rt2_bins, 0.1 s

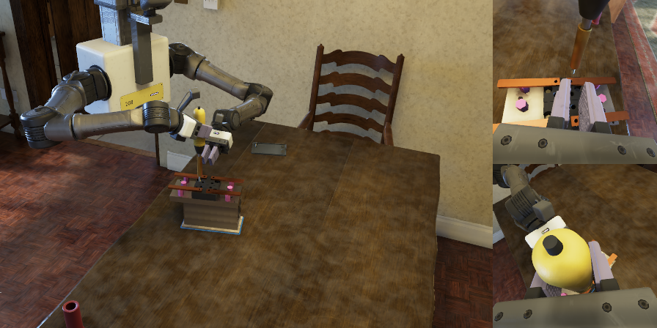R 574 -172 368, 15 87 -47, 99 -17 0, 35. L 548 -119 233, 32 -86 -39, -94 -35 0, 15. Base. Camera 1515 -1132 1046, -54 67 -51, 77 64 4

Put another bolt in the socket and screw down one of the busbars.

0 128 129 122 128 128 128 200 126 133 129 132 130 128 215 128 128 128
